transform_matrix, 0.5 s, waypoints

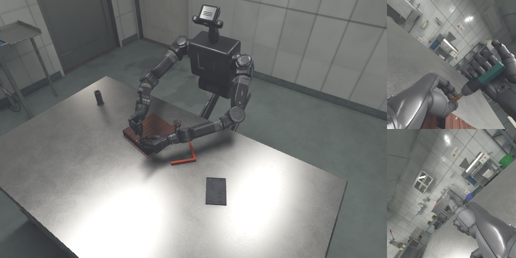R 753 47 228, 31 95 1, 95 -31 2, 0, tips 65 95 79, 22 44 69, 5 41 68, -12 41 68, -29 44 69. L 731 -7 99, 21 -97 -14, -98 -21 0, 6, tips 15 -35 125, 23 -56 125, 7 -56 125, -10 -43 56, -22 -42 51. Base. Camera 1378 736 1059, -61 -40 -68, -56 83 1
right matrix: -0.017 0.952 0.305 0.753 -0.002 -0.305 0.952 0.047 1.000 0.016 0.007 0.228; gripper: 0.000; thumb: 0.065 0.095 0.079; index: 0.022 0.044 0.069; middle: 0.005 0.041 0.068; ring: -0.012 0.041 0.068; little: -0.029 0.044 0.069
left matrix: 0.026 -0.978 0.209 0.731 -0.139 -0.210 -0.968 -0.007 0.990 -0.004 -0.141 0.099; gripper: 0.006; thumb: 0.015 -0.035 0.125; index: 0.023 -0.056 0.125; middle: 0.007 -0.056 0.125; ring: -0.010 -0.043 0.056; little: -0.022 -0.042 0.051
base: 0.000 0.000 0.000

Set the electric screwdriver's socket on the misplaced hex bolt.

right matrix: -0.016 0.952 0.307 0.754 -0.006 -0.307 0.952 0.046 1.000 0.014 0.011 0.227; thumb: 0.064 0.095 0.079; index: 0.022 0.045 0.067; middle: 0.005 0.043 0.066; ring: -0.012 0.041 0.066; little: -0.029 0.045 0.068
left matrix: 0.037 -0.960 0.277 0.731 -0.136 -0.279 -0.951 -0.008 0.990 -0.003 -0.140 0.099; gripper: 0.000; thumb: 0.016 -0.046 0.121; index: 0.023 -0.050 0.123; middle: 0.006 -0.052 0.123; ring: -0.010 -0.044 0.055; little: -0.021 -0.042 0.051
